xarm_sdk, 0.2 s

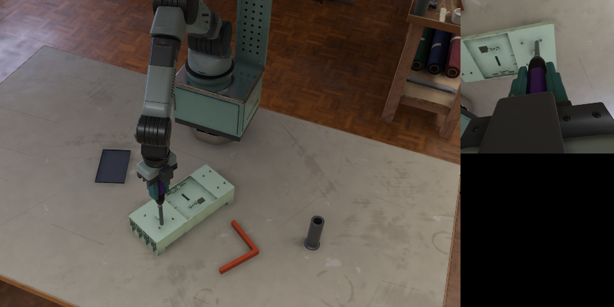R 525 48 230, 0 0 -100, 92 -39 0, 27. Camera 1345 531 1347, -66 -23 -72, -37 93 4
arm.set_servo_cartesian([525.4, 47.7, 230.3, 180.0, 0.2, 67.2])
arm.set_gripper_position(243)

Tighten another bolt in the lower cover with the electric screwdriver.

arm.set_servo_cartesian([527.6, 47.2, 231.3, 180.0, 0.2, 67.3])
arm.set_gripper_position(0)
